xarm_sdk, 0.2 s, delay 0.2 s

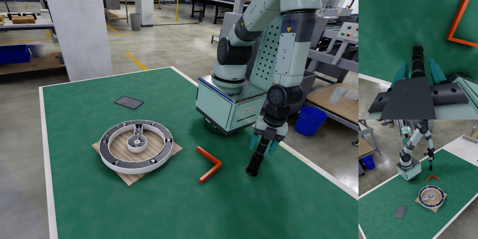R 103 301 132, 0 0 -100, 59 -81 0, 56. Camera 659 572 616, -45 -68 -58, -85 52 6
arm.set_servo_cartesian([102.6, 301.0, 131.5, 180.0, -0.2, 36.0])
arm.set_gripper_position(503)

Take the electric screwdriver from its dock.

arm.set_servo_cartesian([102.6, 300.9, 131.5, 180.0, -0.2, 35.9])
arm.set_gripper_position(12)
